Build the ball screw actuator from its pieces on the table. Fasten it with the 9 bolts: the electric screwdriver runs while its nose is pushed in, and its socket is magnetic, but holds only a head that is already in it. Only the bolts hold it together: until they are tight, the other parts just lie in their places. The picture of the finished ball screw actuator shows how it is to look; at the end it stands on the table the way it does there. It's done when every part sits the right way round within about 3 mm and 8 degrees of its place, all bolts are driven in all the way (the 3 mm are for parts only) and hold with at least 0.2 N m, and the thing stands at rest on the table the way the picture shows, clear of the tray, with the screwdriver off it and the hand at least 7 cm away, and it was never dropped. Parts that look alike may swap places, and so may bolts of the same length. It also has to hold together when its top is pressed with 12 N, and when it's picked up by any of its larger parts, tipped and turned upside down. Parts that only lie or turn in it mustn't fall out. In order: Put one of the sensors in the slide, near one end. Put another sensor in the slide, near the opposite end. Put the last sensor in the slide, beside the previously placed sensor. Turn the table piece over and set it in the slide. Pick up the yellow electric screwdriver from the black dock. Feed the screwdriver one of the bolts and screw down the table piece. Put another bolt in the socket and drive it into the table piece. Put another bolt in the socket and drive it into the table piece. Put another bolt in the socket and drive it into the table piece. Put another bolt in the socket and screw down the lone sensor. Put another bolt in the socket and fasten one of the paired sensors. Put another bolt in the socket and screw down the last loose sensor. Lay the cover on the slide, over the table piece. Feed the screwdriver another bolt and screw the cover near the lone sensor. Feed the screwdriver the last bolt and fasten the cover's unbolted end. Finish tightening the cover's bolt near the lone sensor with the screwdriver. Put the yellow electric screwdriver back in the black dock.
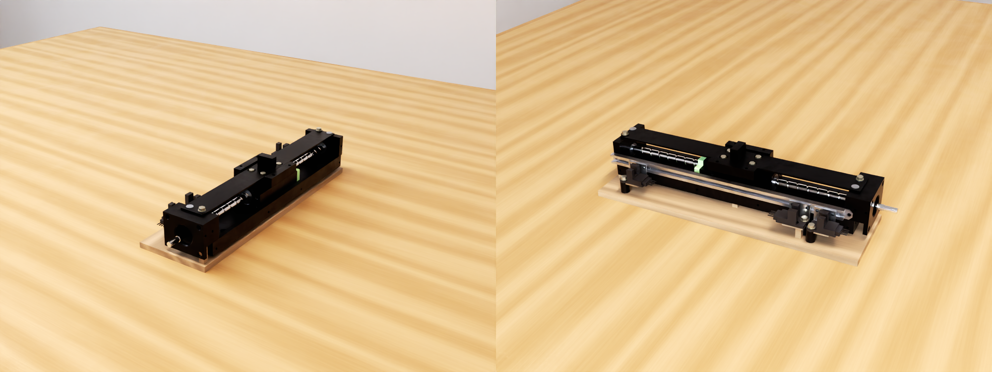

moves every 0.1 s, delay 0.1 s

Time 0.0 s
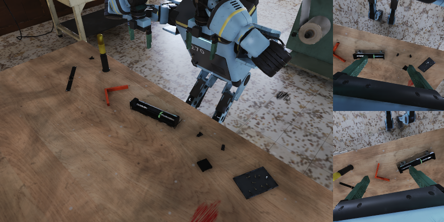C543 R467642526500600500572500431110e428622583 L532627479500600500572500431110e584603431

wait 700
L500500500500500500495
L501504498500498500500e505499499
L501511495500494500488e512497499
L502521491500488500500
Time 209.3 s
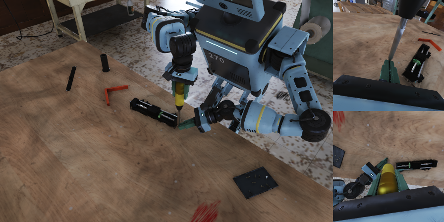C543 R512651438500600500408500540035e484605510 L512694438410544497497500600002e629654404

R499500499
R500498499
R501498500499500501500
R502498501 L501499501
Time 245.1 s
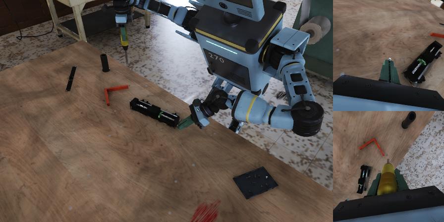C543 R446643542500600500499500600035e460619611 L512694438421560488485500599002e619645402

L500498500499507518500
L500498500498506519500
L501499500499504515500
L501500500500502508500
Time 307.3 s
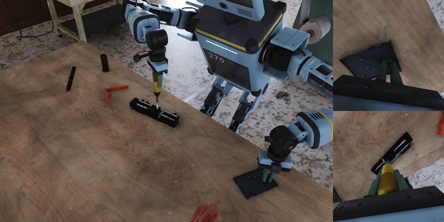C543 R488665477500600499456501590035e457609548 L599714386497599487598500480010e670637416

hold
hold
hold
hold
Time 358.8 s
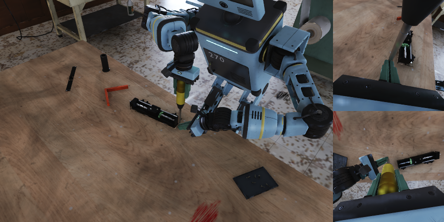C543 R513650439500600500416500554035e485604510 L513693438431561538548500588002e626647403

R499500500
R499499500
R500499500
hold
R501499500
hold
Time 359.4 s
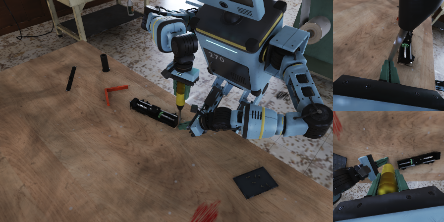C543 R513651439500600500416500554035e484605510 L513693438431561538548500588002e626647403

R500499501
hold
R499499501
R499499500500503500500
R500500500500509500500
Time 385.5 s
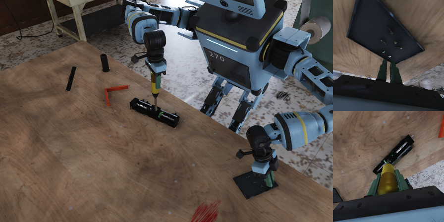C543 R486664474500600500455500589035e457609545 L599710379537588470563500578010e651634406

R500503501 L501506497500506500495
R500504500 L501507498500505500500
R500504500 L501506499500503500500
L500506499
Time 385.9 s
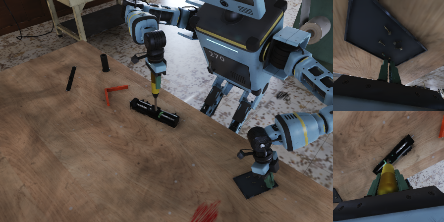C543 R486665474499600499455500590035e457609545 L600712378535588468568500573006e651635406

L500505500
hold
hold
L500502500500500500494
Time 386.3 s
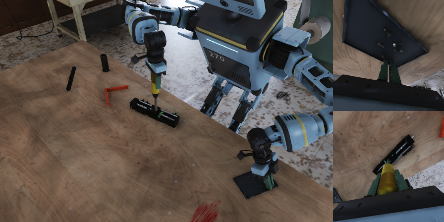C543 R486665474499600499455500590035e457609545 L600713378535588467568500573006e651636406

hold
hold
R500503500
hold
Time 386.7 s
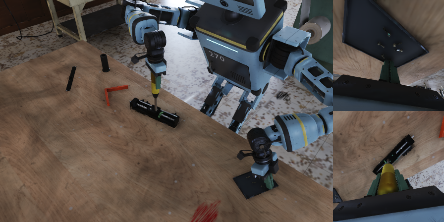C543 R486665474499600499455501590035e457609545 L600713378535588467568500573002e651636406

hold
hold
hold
hold
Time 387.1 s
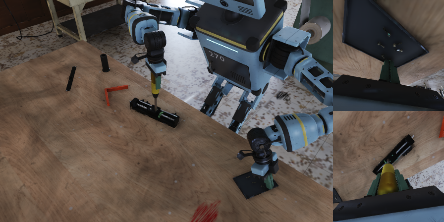C543 R486665474499600499455500590035e457609545 L600713378535588467568500573002e651636406

hold
hold
hold
hold
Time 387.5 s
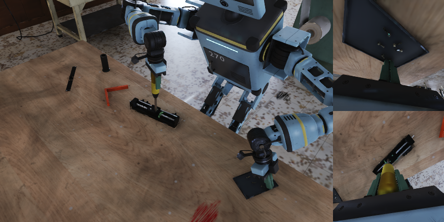C543 R486665474499600499455500589035e457610545 L600713378535588467568500573002e651636406

hold
hold
hold
hold
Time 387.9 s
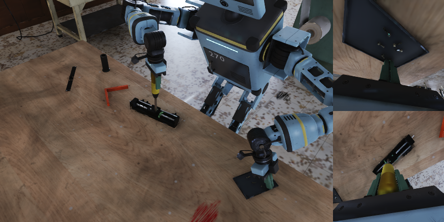C543 R486665474499600499455500589035e457610545 L600713378535588467568500573002e651636406

hold
hold
L500499500
R500503500 L498491501501500501500
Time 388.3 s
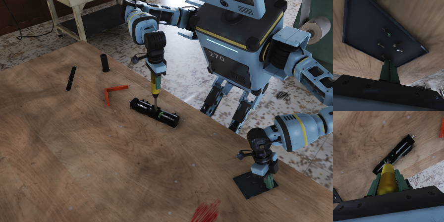C543 R486665474499600499455500589035e457610545 L600713378535588467568500573002e651636406

R500504500 L493483504502500502500
L482480513504499504500e494491497
Re501500499 L471481522506497506500
R499503500 L463481526507496507500
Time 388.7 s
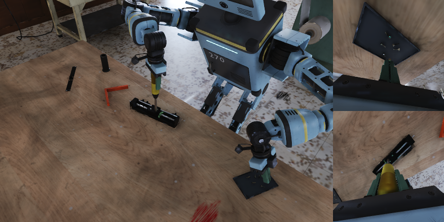C543 R487666474499600499455500590035e457611545 L594707382531591472568500574002e651633406

L459483526508496508500
L459488527509496509500
L458488527509497511500
R500503500 L457490529510497513500
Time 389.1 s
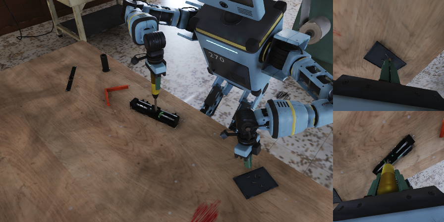C543 R486666474500600500455500589035e457610545 L577699394520597484563500578002e642630404

L456491530512496515500
L455492531513496517500
R500503501 L455494531514496519500e492503499
L455494531514496520500
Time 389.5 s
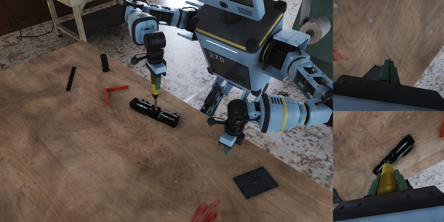C543 R486666474500600499455500589035e457610545 L557695407497600502559500581002e636632402

L454495530514496521500
R500504500 L453497530514497522500
L452498530514496522500e493515500
R501504500 L454500530514496523500
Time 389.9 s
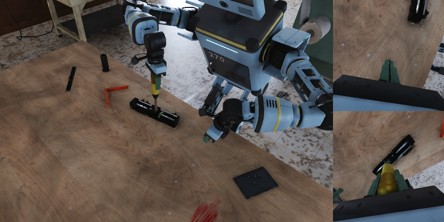C543 R486666474500600499455500589035e457609546 L537693421466591522554500584002e632636402

L456501529514496523500
L460501525512497521500
R500503500 L465499521510497518500e490518502
L474499515507498513500
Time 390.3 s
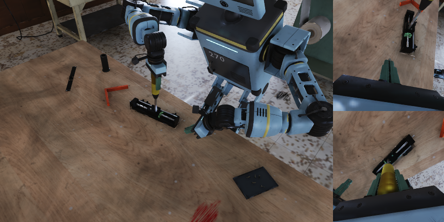C543 R487666474499600499455500590035e457609545 L518693433439571536550499587002e628645403

L484501509504498508500
R500503499 L493501503
L499501501500500501500
hold
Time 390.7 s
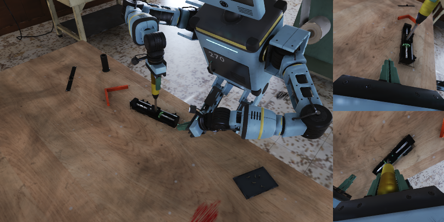C543 R487666474499600500455500590035e457609545 L512693437431562538548500588002e625649403

hold
hold
hold
hold
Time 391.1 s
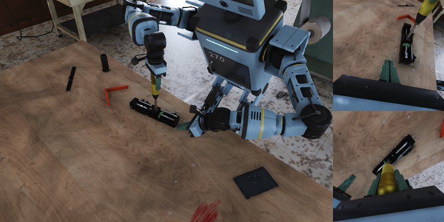C543 R486666474499600500455500589035e457609545 L512693437431562538548500588002e625649403

hold
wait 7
R500502500
R500500500
R500497499
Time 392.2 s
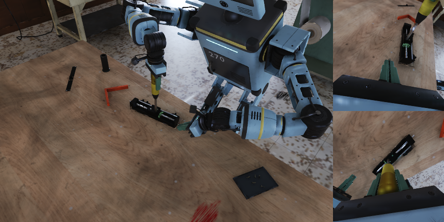C543 R486666474499600500455500589035e457609545 L512693437431562538548500588002e625649403

R501493499
R501489499
R503479497500499500500
R506474493500497500500
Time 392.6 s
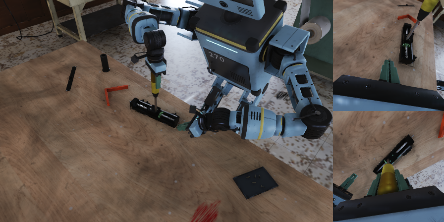C543 R487663473500600500455500589035e457608545 L512693437431562538548500588002e625649403

R515477481500493500500 L500500500
R523483470500489500500
R527487464500486500500
R528488464499485500500
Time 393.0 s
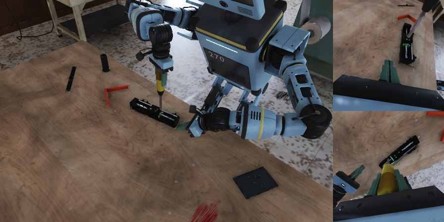C543 R494654464500600500444500583035e462604536 L512693437431562538548500588002e625649403

R529489465499486500500
R530490465499486500500
R528491466500487500500
R525492469500488500500
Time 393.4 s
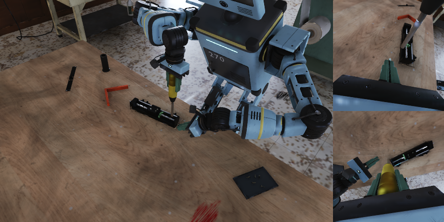C543 R507650448500600500427500569035e474603520 L512693437431562538548500588002e625649403

R518494478499491500500
R511495487499495500500
R504497494499498500500
R501498498500499500500
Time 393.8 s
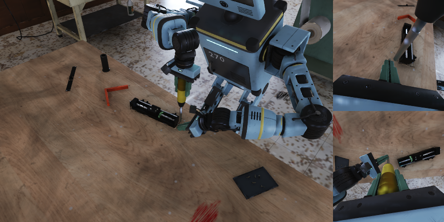C543 R514647439500600500420500560035e484604510 L512693437431562538548500588002e625649403

hold
hold
hold
hold
hold
hold
hold
hold
hold
hold
hold
R500499500
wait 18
R499500499
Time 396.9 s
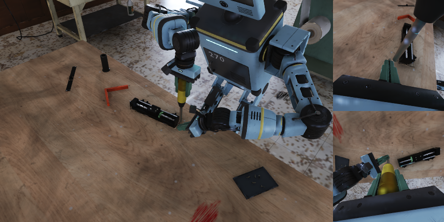C543 R514648439500600500420500560035e485604510 L512693437431562538548500588002e625649403

R495502497
R493504496
R495505497
R498504499
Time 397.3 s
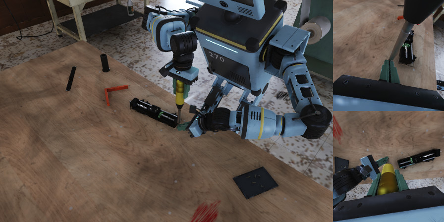C543 R512649438500600500420500560035e485605509 L512693437431562538548500588002e625649403

R500503500
R500502500
hold
hold
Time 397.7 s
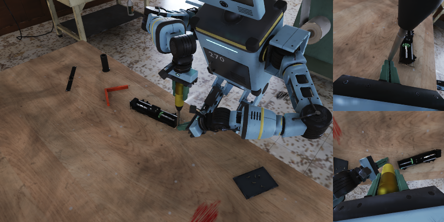C543 R512651438500600500420500560035e485606509 L512693437431562538548500588002e625649403

R500499501
hold
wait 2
R500500501
R499500501
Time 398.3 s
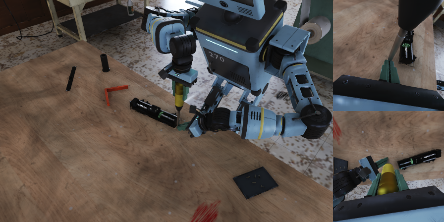C543 R512651438500600500420500560035e484606509 L512693437431562538548500588002e625649403

L500499500
R499499500500501501500
R500499500500505501500
R501500500500508501500
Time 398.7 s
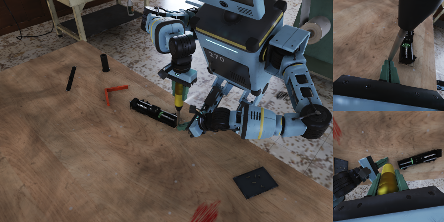C543 R511651438501600500421501561035e484606510 L512693437431562538548500588002e625649403

R501500500500510501500
R500500500500511501500
R500499500500511500500
R500498500500508500500
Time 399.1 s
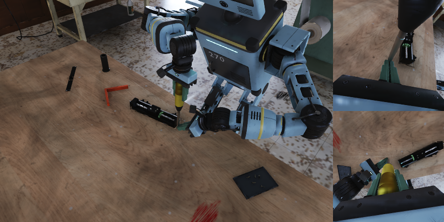C543 R512652438500600500431500572035e484605510 L512693437431562538548500588002e625649403

R500498501500499501500
R500499501500492501500e501497501
R499499501500491500500
R499499500501494500500
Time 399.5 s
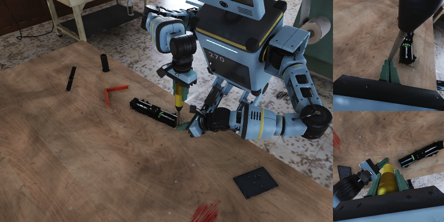C543 R512652438500600499429501570035e484605510 L512693437431562538548500588002e625649403

R500499501501497501500
hold
hold
hold
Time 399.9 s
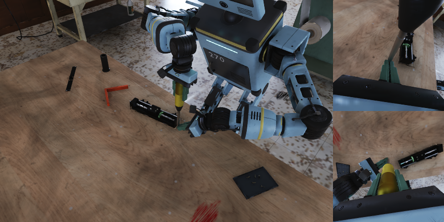C543 R512652438500600499426500567035e484605510 L512693437431562538548500588002e625649403

hold
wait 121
L500501500500500501514
L500501500500500501509
hold
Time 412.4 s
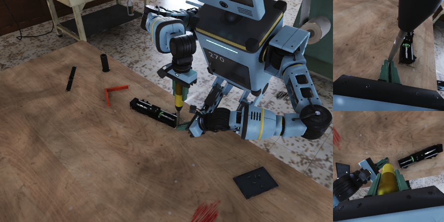C543 R511652438500600500426500567035e484605510 L512693437431561538548500588011e625649403

hold
L505500499500501499500
L514500495499503498500
R499497502 L525502489497507495500
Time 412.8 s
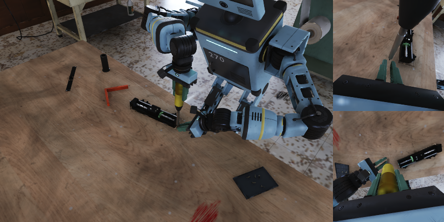C543 R511652438499600500426499567035e484605510 L513694436432562539549500587011e626649403

R495494507499502500500 L536505483494515491500
R489494517499504500500 L543506479491521488500
R482499527500507499500 L547506477489524487500e509486499
R478503534501509499500 L548507475487525488500
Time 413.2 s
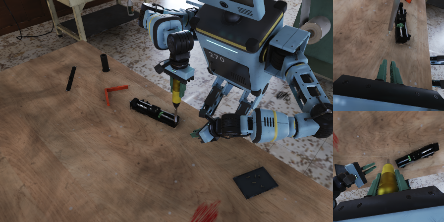C543 R508650444499600499429500570035e481604514 L530696428452575545569500573011e633647403

R476504538501509500500 L546508473485526489500
R475504539500509500500 L546509472484526490503
R474503538500510500500 L547508471484525491500
R474504538501510500500 L547509470483525492496e514489501
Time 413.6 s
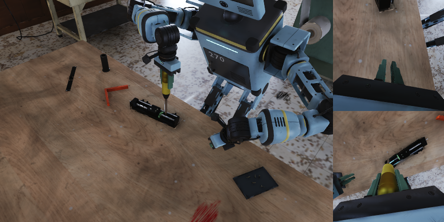C543 R497653460500600499440501580035e467604529 L551699416481590540591501542014e637642403

R473504538501510500500e480501541 L545508469482526494500
R474506536500509500500 L544508469482526496500
R477507532500508500500 L544508469481525498500
R483511524501506500500 L544509468481525500500
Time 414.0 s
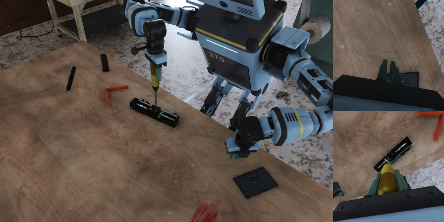C543 R486655476500600499452501588035e458605546 L570702403499598518600500504010e645638404

R490511511 L543508467482525502500
R496509503 L539509470484522503500
L530510476487518503500
L519512484491513503500
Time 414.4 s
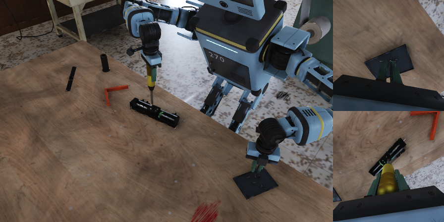C543 R482660481500600500456500590035e455608553 L588706390498600493595500469010e662637411

L508513492
L501511498499501500500
hold
hold
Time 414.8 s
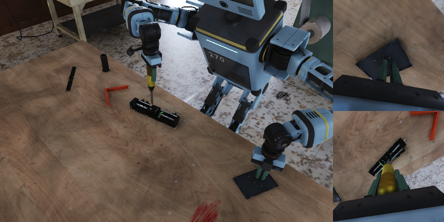C543 R482660481500600500455500590035e455608553 L591711387495599488592500461010e666638414

L500500500500500500500
hold
hold
hold
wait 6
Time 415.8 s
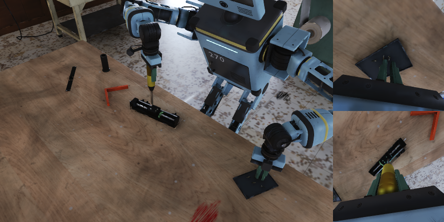C543 R482660481500600500455500590035e455608553 L591711387495599488592500461010e666638413

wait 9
R500500500
R500502500
R501503500
R501503500
R500503501
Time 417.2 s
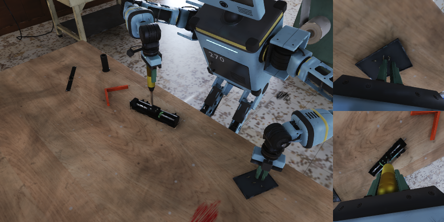C543 R482661481500600500455500590035e455609553 L591711387495599488592500461010e666638413

hold
R500500500
R500499499
hold
